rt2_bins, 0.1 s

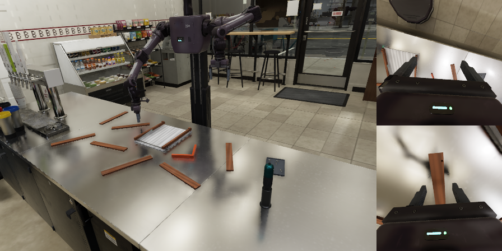R 523 -235 56, 0 0 -100, 81 59 0, 64. L 352 365 369, 0 0 -100, 0 100 0, 110. Base. Camera 1826 912 751, -80 -44 -42, -46 89 -6

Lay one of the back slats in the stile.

0 128 127 128 128 128 128 107 128 127 128 128 128 128 0 128 128 128
